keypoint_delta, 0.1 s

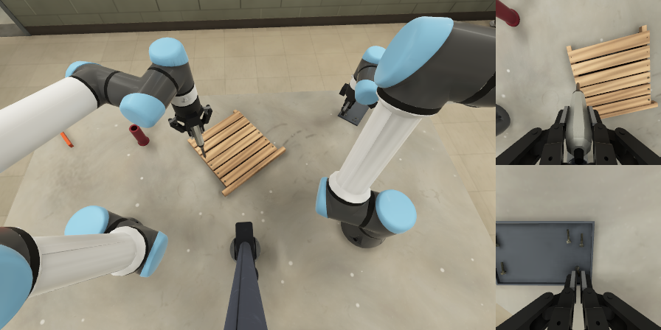R 429 815 680, 0 100 0, -59 0 -81, 5. L -169 621 442, 1 100 0, 90 -1 43, 27. Camera 844, 0 89 45, 100 0 0

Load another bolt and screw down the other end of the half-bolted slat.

R501500499503500504497500496 L500501500491500496509500504
